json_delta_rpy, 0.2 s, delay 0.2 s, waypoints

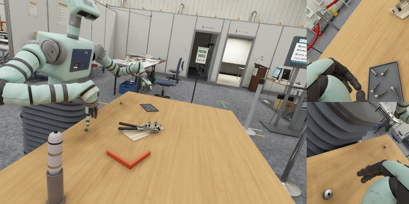R 320 -225 64, 0 0 -100, -23 97 0, 81, tips 12 -9 103, 20 89 104, 4 85 105. L 463 300 112, 0 0 -100, -97 25 0, 0, tips 15 -32 90, 15 -47 91, 6 -37 62. Base. Camera 739 -945 449, -16 94 -30, 97 21 14

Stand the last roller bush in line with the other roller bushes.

{"right": {"grip": 0.97, "thumb": {"thumb_x": 0.0, "thumb_y": 9.2, "thumb_z": 0.8}, "index": {"index_x": 0.3, "index_y": -4.6, "index_z": 0.9}, "middle": {"middle_x": 0.6, "middle_y": -0.5, "middle_z": -0.1}}, "left": {"position": {"x": 0.5, "y": -0.5, "z": -0.3}, "thumb": {"thumb_x": -0.2, "thumb_y": 0.4, "thumb_z": 0.6}, "index": {"index_x": 0.1, "index_y": 0.0, "index_z": 0.0}, "middle": {"middle_x": 0.0, "middle_y": 0.0, "middle_z": 0.1}}, "base": {"forward": 0.2, "left": 0.7, "turn_left": 0.0}}
